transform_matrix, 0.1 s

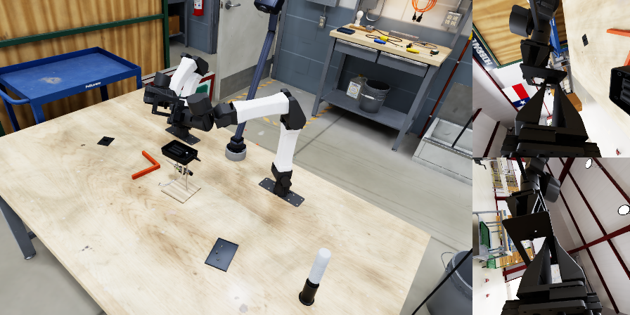R 294 -112 353, 53 74 42, -44 -18 88, 13. L 306 -67 317, 3 -98 -19, 44 18 -88, 17. Camera 1019 725 921, -65 -46 -60, -63 77 9
right matrix: -0.725 -0.442 0.527 0.294 0.649 -0.183 0.739 -0.112 -0.230 0.878 0.420 0.353; gripper: 0.013
left matrix: -0.896 0.443 0.030 0.306 0.055 0.180 -0.982 -0.067 -0.440 -0.878 -0.185 0.317; gripper: 0.017

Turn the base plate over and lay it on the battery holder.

right matrix: -0.725 -0.443 0.528 0.294 0.649 -0.183 0.738 -0.112 -0.230 0.878 0.420 0.353; gripper: 0.029
left gripper: 0.007
